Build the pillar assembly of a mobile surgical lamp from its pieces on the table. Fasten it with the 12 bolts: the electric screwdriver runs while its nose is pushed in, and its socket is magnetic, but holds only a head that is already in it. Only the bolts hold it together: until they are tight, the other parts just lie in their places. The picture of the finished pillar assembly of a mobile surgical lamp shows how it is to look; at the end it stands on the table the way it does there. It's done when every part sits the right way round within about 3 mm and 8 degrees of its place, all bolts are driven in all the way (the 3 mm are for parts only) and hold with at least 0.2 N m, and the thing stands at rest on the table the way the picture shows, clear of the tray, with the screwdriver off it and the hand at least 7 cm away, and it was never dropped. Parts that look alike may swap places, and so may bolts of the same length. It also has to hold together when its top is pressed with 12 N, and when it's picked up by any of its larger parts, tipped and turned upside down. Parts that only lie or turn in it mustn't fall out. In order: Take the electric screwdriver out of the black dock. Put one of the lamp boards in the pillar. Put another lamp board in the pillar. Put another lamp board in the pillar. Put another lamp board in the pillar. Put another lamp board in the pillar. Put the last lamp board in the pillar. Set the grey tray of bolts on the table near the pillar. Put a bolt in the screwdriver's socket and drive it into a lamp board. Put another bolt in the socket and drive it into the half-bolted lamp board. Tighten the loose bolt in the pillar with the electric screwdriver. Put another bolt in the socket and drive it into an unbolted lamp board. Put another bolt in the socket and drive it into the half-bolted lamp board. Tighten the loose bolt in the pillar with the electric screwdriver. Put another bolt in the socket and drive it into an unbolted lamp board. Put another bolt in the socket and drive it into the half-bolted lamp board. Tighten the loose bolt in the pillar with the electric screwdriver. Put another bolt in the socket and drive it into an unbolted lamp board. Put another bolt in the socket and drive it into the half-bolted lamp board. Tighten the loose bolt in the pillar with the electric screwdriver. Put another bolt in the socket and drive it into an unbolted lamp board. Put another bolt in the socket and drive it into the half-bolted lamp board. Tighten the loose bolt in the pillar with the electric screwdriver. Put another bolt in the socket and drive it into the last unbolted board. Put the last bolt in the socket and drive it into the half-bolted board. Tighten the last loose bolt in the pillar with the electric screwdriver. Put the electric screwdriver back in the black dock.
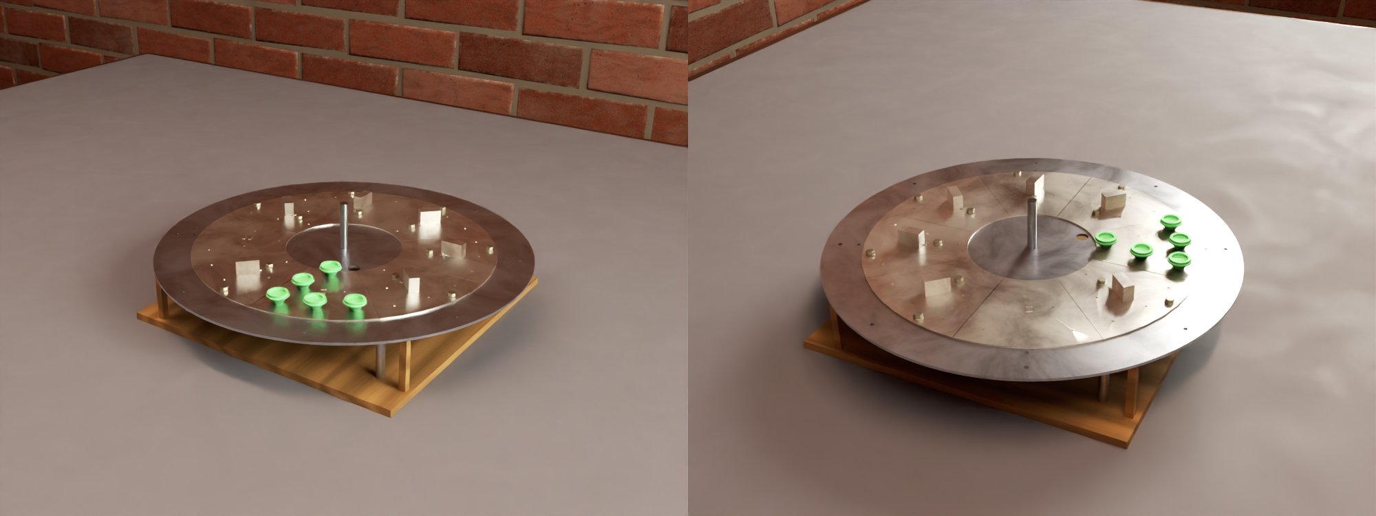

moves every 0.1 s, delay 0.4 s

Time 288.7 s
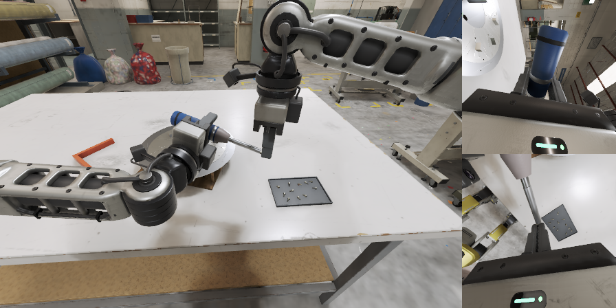C538 R518562324500600499532500595002e585522301 L489553342530500595523403493034e401546286 E496538

R501498500
R500498500
hold
hold
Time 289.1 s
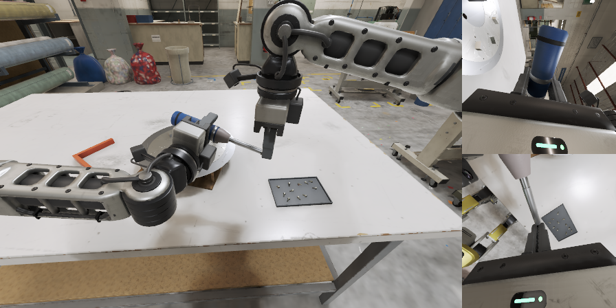C538 R519562324500600500532500595002e586522300 L489553342531501595523403493034e401546286 E496538

hold
hold
hold
hold
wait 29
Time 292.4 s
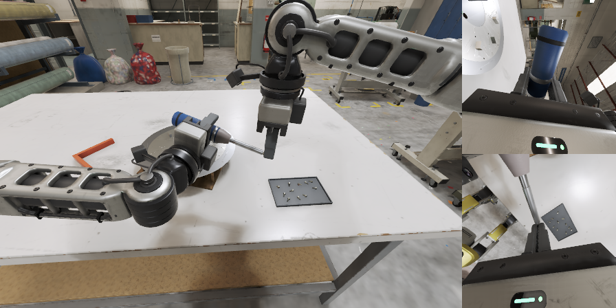C538 R520562324500600500532500595002e586522300 L490553342531500595523403493034e401546286 E496538

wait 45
R500500500
R501500499
R503500498
R504500498
R505501498
R504502499
R503501499
hold
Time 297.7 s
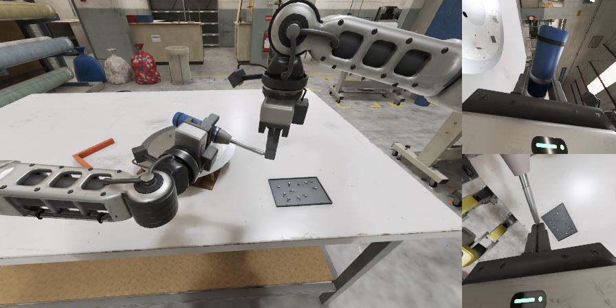C538 R521562323499600500532500595002e588523299 L490553342531501595523403493034e401546287 E496538

hold
hold
hold
hold
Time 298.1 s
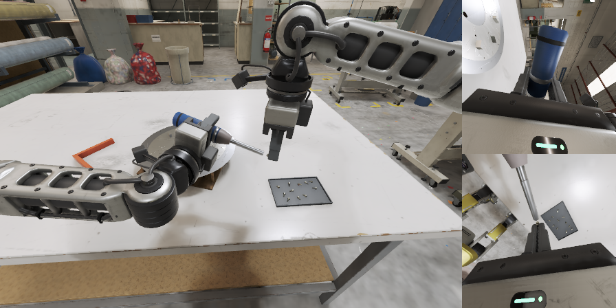C538 R522562323499600500532500595002e589523299 L490553342531501595523403493034e401546287 E496538

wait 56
R499500501
R497499501
R496499502
R496499501
R497499501
R497499501
R497499501
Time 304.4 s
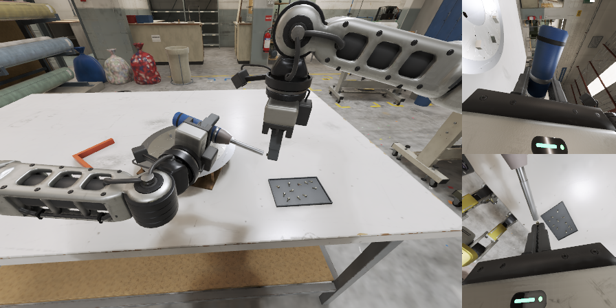C538 R521562323499600500532500595002e588523299 L490553342531501595523403493034e401546287 E496538

R496499501
R496498501
R495498501
R495498501
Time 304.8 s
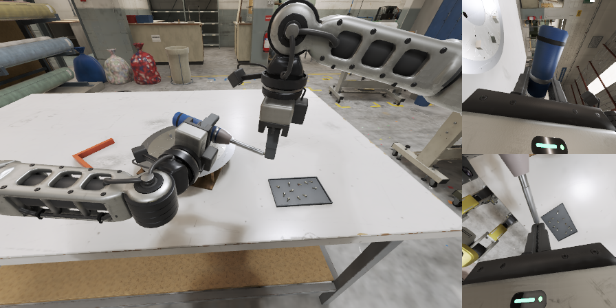C538 R520562324499600500532500595002e586523300 L490553342531501595523403493034e401546287 E496538

R495499501
R495499501
hold
R497499501
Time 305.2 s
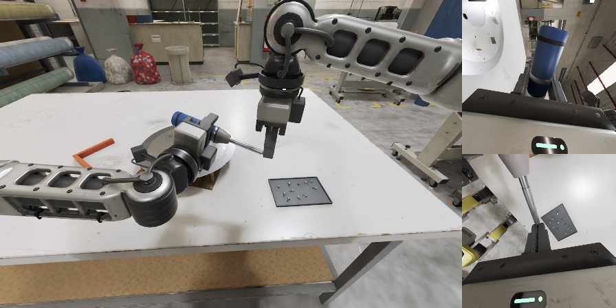C538 R519562324500600500532500595002e585522300 L489553342531500595523403493034e401546286 E496538

R499500500
R501500499
R501499499
R501499499
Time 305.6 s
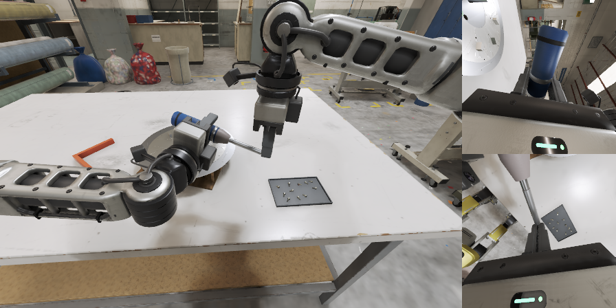C538 R518562324500600500532500595002e585522301 L489553342530501595524403493034e401546286 E496538

R501500499
hold
hold
hold
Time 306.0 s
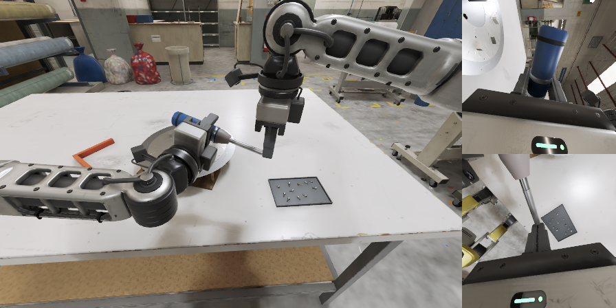C538 R519562324500600500532500595001e586522300 L490553342531500595523403493034e401546287 E496538

hold
hold
hold
hold
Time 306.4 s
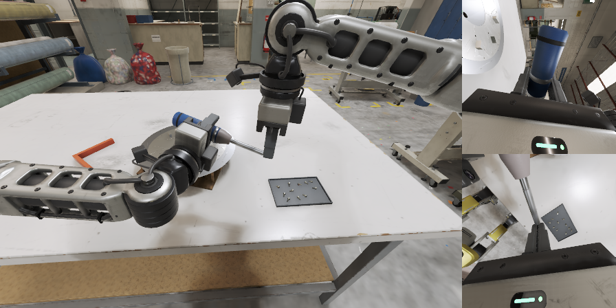C538 R519562324499600500532500595001e586523300 L490553342531501595523403493034e401546287 E496538

R500501500
hold
hold
hold
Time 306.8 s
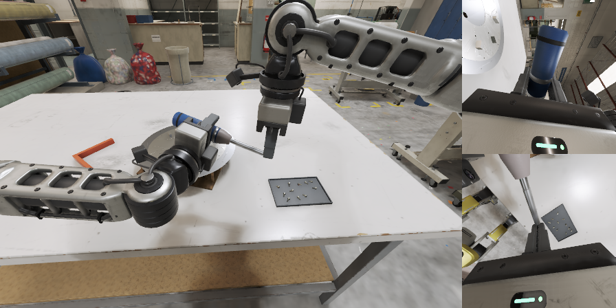C538 R519562324499600500532500595001e586523300 L490553342531501595523403493034e401546287 E496538

hold
hold
hold
hold
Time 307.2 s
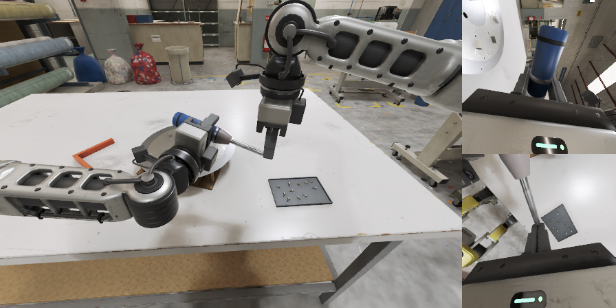C538 R519562324499600500532500595002e586523300 L490553342531501595524403493034e401546287 E496538

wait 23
R500500500500500500516
hold
hold
hold
hold
hold
hold
hold
R501500499
R504501498500501500500 L498499502
R507503498500505500492 L495498505500500501500
R509507500500512500500 L492496512501500505500
R510510501500519499500 L491495520503499511500
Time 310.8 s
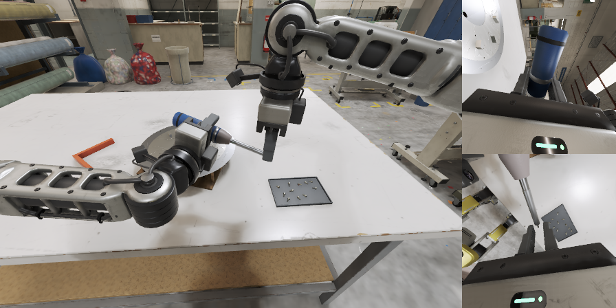C538 R519562324499600500532500595018e586523300 L490553342531501595523403493034e401546287 E496538

R511513502500528499500 L492494529504499517500
R510516503500535500500 L493493537505499521500e504477505
R509518504500539500500e508504496 L495492543506498524500
R509518505500541500500 L496492546507498527500
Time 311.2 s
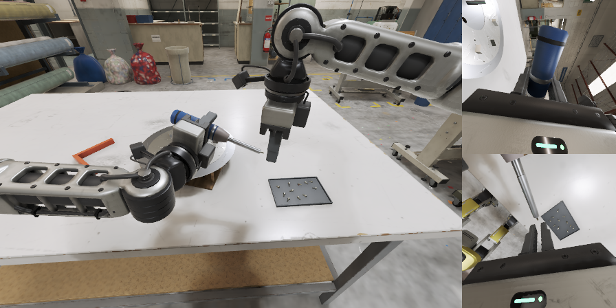C538 R522564323499600500543500590010e590524298 L488552345531501595528404492034e399543286 E496538

R509516505500541500500 L494492547508498528500
R510519504500541500500 L493495548507498528500
R510518505500542500500 L494493548507498528500
R509517504500542500500 L496491546507498528500
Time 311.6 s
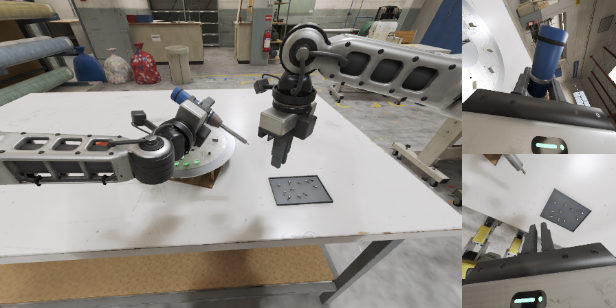C538 R527570325500600500582500557010e593525297 L485549362528502596557419485034e403532289 E496538

R509517505500542500500 L495491546508498528500e528482511
R509518505500541500500 L495492546507498527500
R509518506500541500500 L495496541506498524500
R509518506500542500500 L496502533505499520500
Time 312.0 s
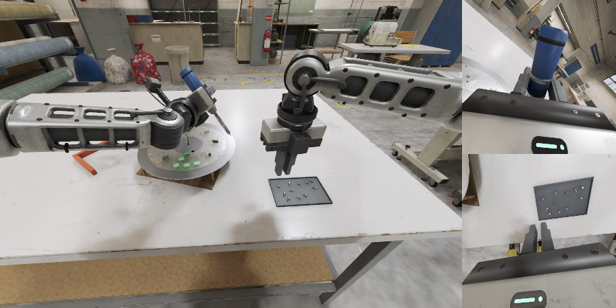C538 R531578327500600500600500499010e596529295 L483547383525503597585451480034e412526293 E496538

R509518505500542500500e504504497 L497510523504499514500
R509517504500540500500 L499515513502499509500
R508515504500536500500 L501518505
R507512503500530500500 L501514501501500501500
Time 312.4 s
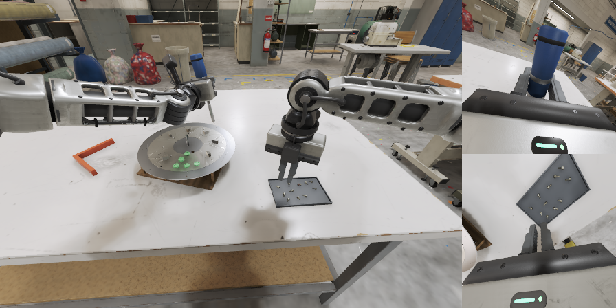C538 R535586329500600500582500442010e598533294 L481545401522501598597488479034e423523297 E496538

R504509502500521500500 L501512499
R502505502500513500500 L500505500
R501502501 L500501500
hold
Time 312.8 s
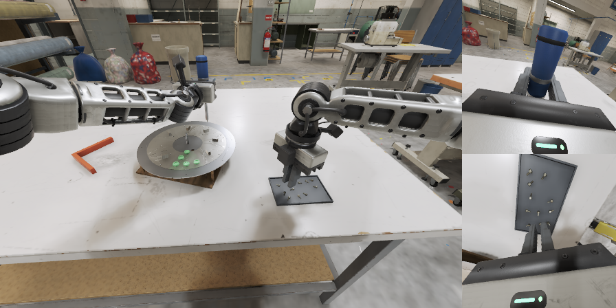C538 R538592331500600500538500408010e599533293 L480549406521501598598499479034e427527298 E496538

R500500500500500500500
hold
hold
hold
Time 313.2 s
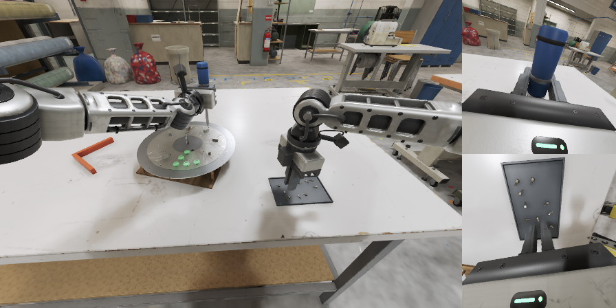C538 R539594332500600500523500403010e600534293 L480552406521500598598499479034e427528299 E496538

hold
hold
hold
hold
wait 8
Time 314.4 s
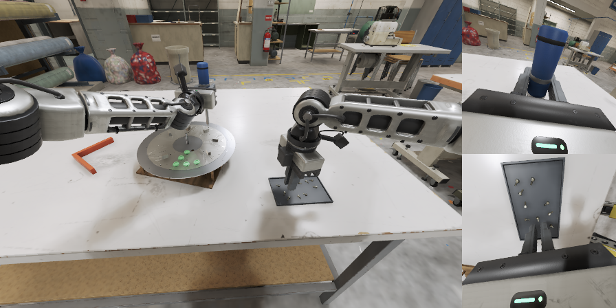C538 R539594332500600500523500403010e600534293 L481552406521501598598499479034e427528299 E496538

hold
hold
hold
hold
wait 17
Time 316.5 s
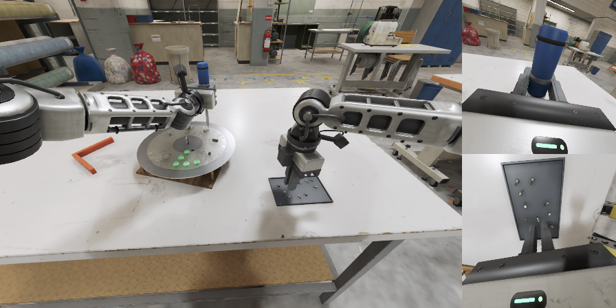C538 R539594332500600500523500403010e600534293 L481552406521501598598499479034e427528299 E496538

hold
hold
hold
hold
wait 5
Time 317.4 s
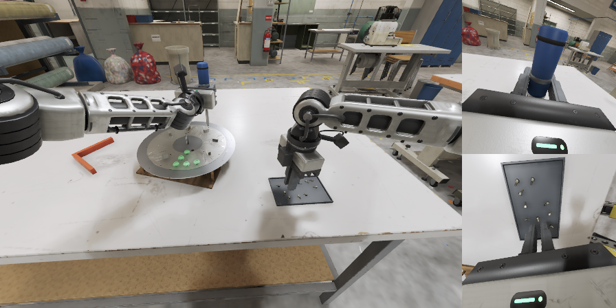C538 R539594332500600500523500403010e600534293 L481552406521501598598499479034e427528299 E496538

hold
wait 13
R500502500 L500500499
R501505500
R500508500500501500500 L501501499
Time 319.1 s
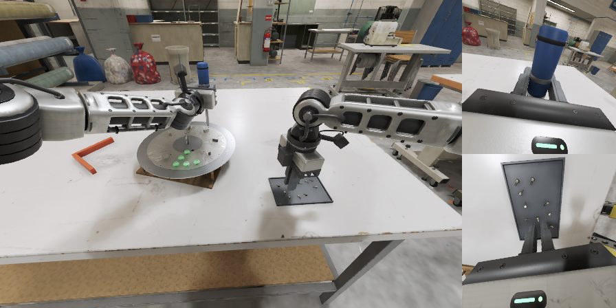C538 R539594332500600500523500403010e600534293 L481552406521501598598499479034e427528299 E496538

R500509500 L501502500
R500509499 L501502500
R500508499 L500501500
R500505499 L500500499
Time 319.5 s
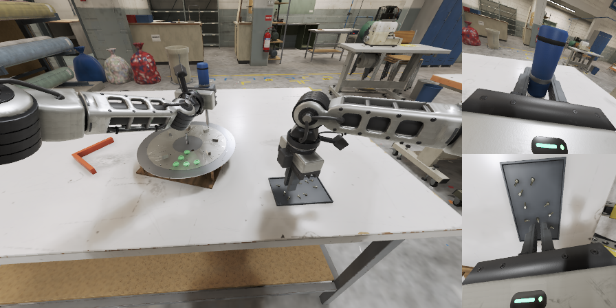C538 R539596332500600500522499402010e599535293 L481552406521500598598499479034e427528299 E496538

R500503500 L499500498
L499500498
L500500498
L501500499
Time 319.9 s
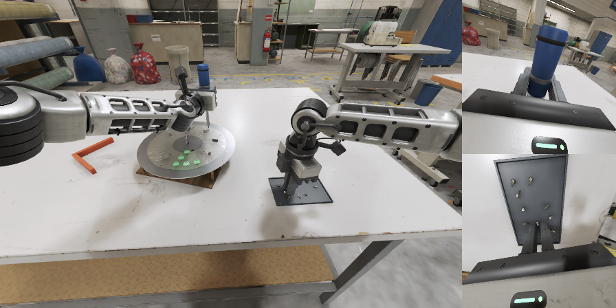C538 R539599332500600500522499402010e599536293 L481553406521500598598499479034e427529299 E496538

L502501500
L501501501
L501501502499500500500
hold
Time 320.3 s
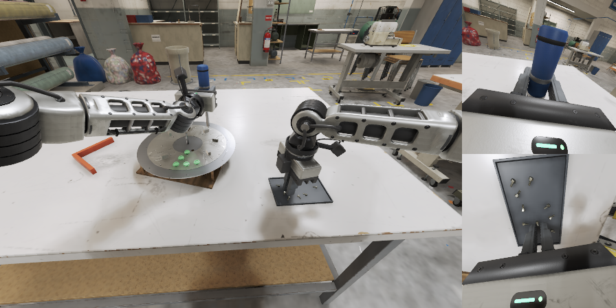C538 R539599332500600500522500402010e599536293 L481553405521500598598499479034e426529299 E496538

L500500501
hold
L500501500
L499501500
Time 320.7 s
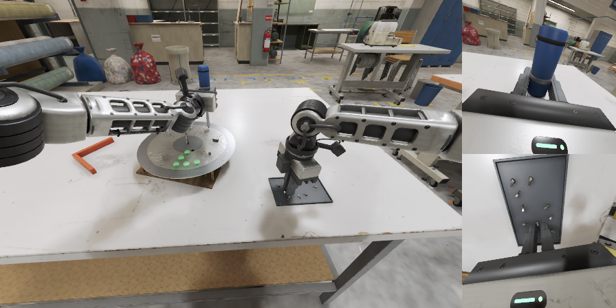C538 R539599332500600500522500402010e599536293 L481554406521501598598499479034e427529299 E496538

L499501499
hold
L500501498
L501501499
L502501500
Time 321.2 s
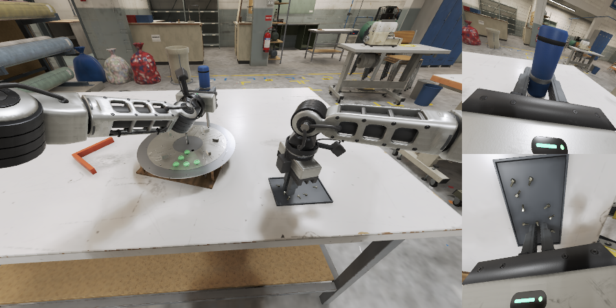C538 R539599332500600500522500402010e599536293 L481554406521501598598499479034e427530299 E496538

L502501501
L501501501
hold
L499500500
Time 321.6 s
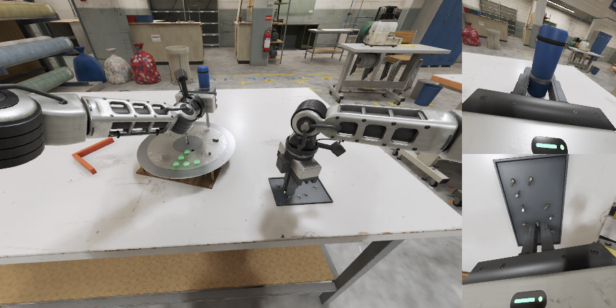C538 R539599332500600500522500402010e599536293 L481554406521500598598499479034e427530299 E496538

hold
L500500499
L500500499
hold
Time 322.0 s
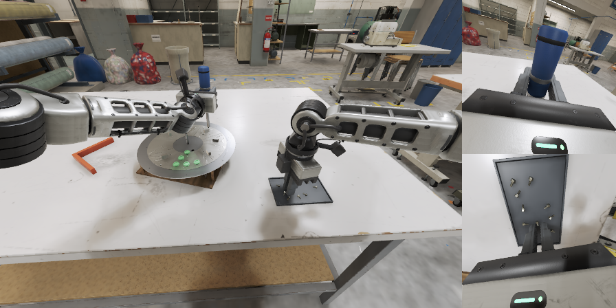C538 R539599332500600500522500402010e599536293 L481555406521501598598500479034e427530299 E496538

hold
hold
hold
hold
hold
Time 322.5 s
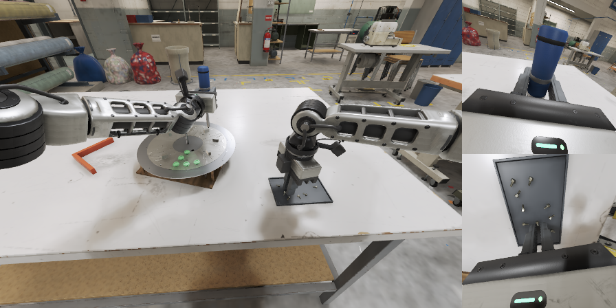C538 R539599332500600500522500402010e599536293 L481554406521500598598499479034e427530299 E496538

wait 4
R500501500500500500491
L500501500
L500503499
L500504499
L500506499
L500506500
L500506500
R501499500
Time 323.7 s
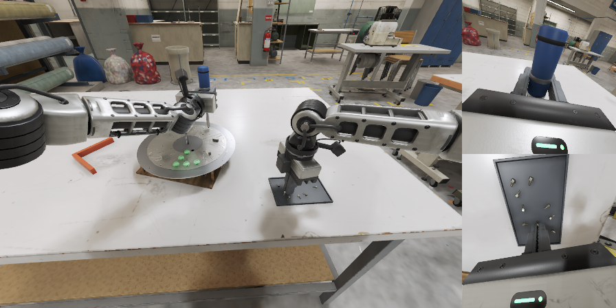C538 R539599332500600500522500402002e599536293 L481555406521500598598499479034e427530299 E496538

R500495500500497500500
R500489500500490500500 L500506499
R499484500500482500500
R499481500500473500500
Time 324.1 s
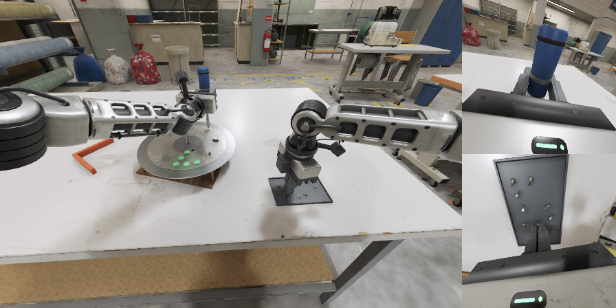C538 R539599332500600500522500402002e599536293 L481555406521500598598499479034e427531299 E496538

R498478500500466500500
R497477499500461500500
R494479498500458499500 L501506500
R492479496500457500500 L500506499
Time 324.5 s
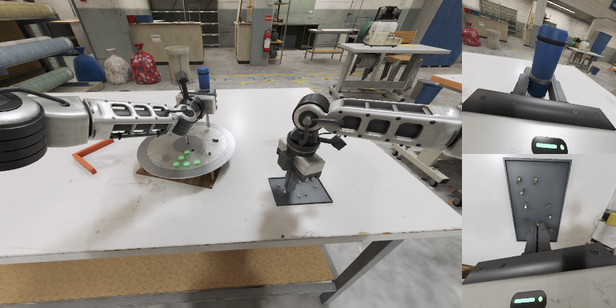C538 R539594332500600500540500408002e600534293 L481555406521500598598499479034e427531299 E496538

R491480495500457500500e496489502
R490481495500457500500 L500504499
R489482494500457500500 L500503500
R488482493500457500500 L500501500
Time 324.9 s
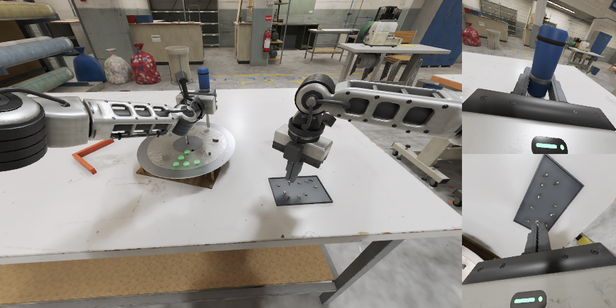C538 R537585331501600500584500445002e599531294 L481555406521500598598500479034e427531299 E496538

R489481493500457500500 L500500500
R488481493500457500500 L500500500
R488481493500457500500 L500500500
R489481493500457500500
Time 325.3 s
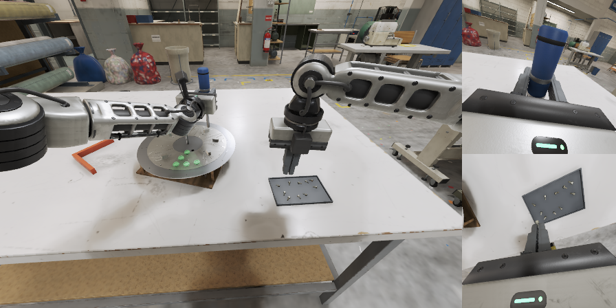C538 R533577328500600500600500506002e596527295 L481555406521500598598499479034e427531299 E496538

R489481494500459500500
R491483495500464500500
R492487496500471500500e494493502
R495491497500480500500
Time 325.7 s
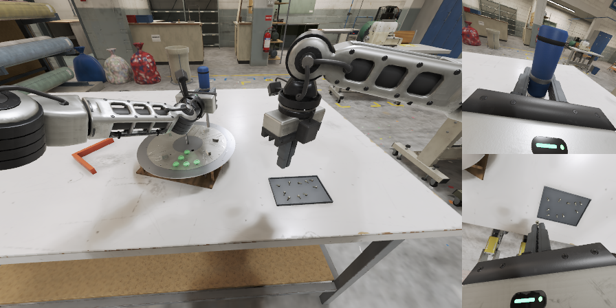C538 R528568325500600501577500564002e593524297 L481555406521500598598499479034e427530299 E496538

R497495498500488500500
hold
hold
hold
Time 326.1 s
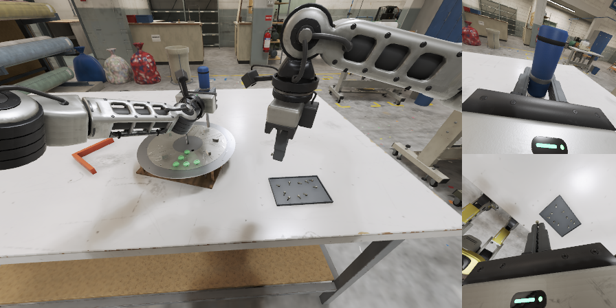C538 R524562323500600501538499593002e590522298 L481555406521500598598499479034e427530299 E496538

hold
hold
hold
hold
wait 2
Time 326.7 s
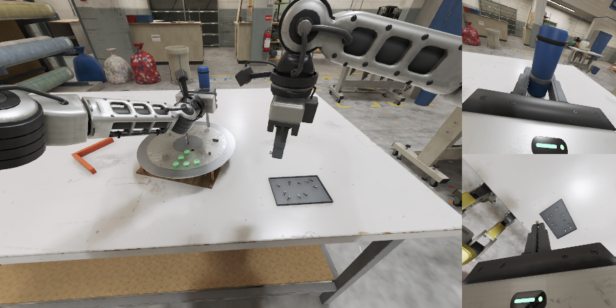C538 R524561323500600500532500595002e590522298 L481555406521500598598499479034e427530299 E496538

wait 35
L500501500
L499502500499500499500
L497502500499500497500
L495503501499500495500
L493503501498500494500
L492503502498500492500
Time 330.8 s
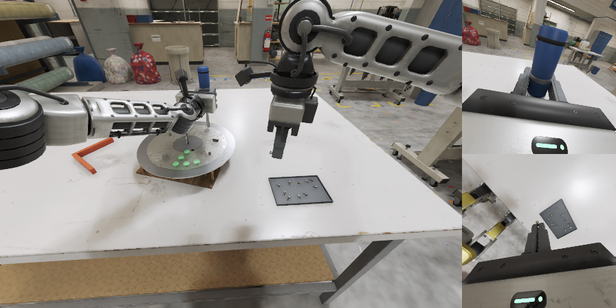C538 R524561323500600500532500595002e590522298 L481555406521500598598499479034e427530299 E496538

L490503502498500491500
L491503502498500491500
L492504502498500492500
L492504502498500491500
